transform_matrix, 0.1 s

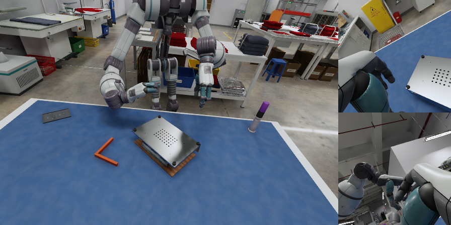R 578 -320 1044, -2 100 -7, 76 6 64, 15, tips 24 33 134, 26 82 136, 9 55 93. L 743 -174 1049, 0 0 -100, -95 30 0, 51, tips 25 -15 150, 25 -108 154, 7 -66 129. Base. Camera 1279 -646 1461, -70 40 -60, 43 90 10
right matrix: -0.645 0.764 -0.020 0.578 0.040 0.060 0.997 -0.320 0.763 0.643 -0.069 1.044; gripper: 0.015; thumb: 0.024 0.033 0.134; index: 0.026 0.082 0.136; middle: 0.009 0.055 0.093
left matrix: -0.303 -0.953 0.000 0.743 -0.953 0.303 -0.002 -0.174 0.002 0.000 -1.000 1.049; gripper: 0.051; thumb: 0.025 -0.015 0.150; index: 0.025 -0.108 0.154; middle: 0.007 -0.066 0.129
base: 0.000 0.000 0.000

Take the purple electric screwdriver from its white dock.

right matrix: -0.646 0.763 -0.020 0.578 0.040 0.061 0.997 -0.320 0.762 0.643 -0.070 1.044; index: 0.026 0.083 0.136
left gripper: 0.114; thumb: 0.022 0.011 0.153; index: 0.030 -0.127 0.155; middle: 0.006 -0.122 0.154
